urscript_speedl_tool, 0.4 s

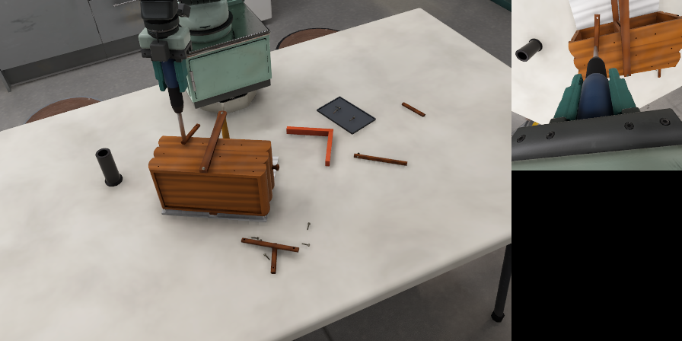R -227 602 886, -2 100 -8, 98 1 -18, 34. Camera 920, -5 70 71, 100 8 0

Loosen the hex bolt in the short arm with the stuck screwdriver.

speedl(in_tool([-0.002, -0.006, 0.002, 0.00, 0.00, 0.00]), a=5)
rq_move(254)
